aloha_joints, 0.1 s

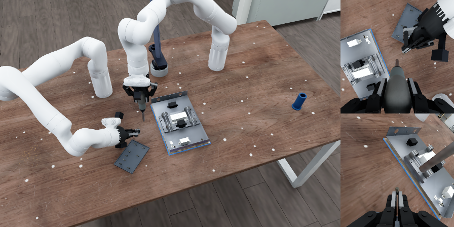R joints -48 74 -62 96 17 65 142, 418 -243 73, -38 69 -62, 55 70 44, 2. L joints 69 48 35 45 -25 91 -26, 394 -196 261, 1 0 -100, -34 -94 0, 34. Camera 1131 -337 1096, -58 21 -78, 32 95 1
[1.213, 0.846, 0.603, 0.786, -0.437, 1.595, -0.451, 0.40, -0.845, 1.290, -1.085, 1.679, 0.289, 1.127, 2.472, 0.02]

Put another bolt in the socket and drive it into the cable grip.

[1.235, 0.853, 0.598, 0.767, -0.440, 1.606, -0.484, 0.00, -0.853, 1.370, -1.035, 1.623, 0.167, 1.208, 2.367, 0.00]
